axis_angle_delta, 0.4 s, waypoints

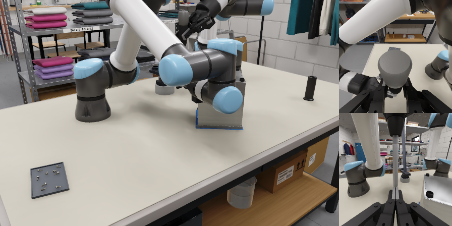R 433 -219 215, -97 26 -6, 26 97 0, 0. L 408 -206 368, 0 -82 -57, -100 0 0, 29. Camera 1220 -866 521, -74 54 -39, 59 81 0

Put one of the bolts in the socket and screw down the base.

right position: 0.0 0.0 0.1; gripper: 1.5
left position: 0.0 0.0 0.0; rotation: 0.16 -0.99 0.04 0.3; gripper: 1.9
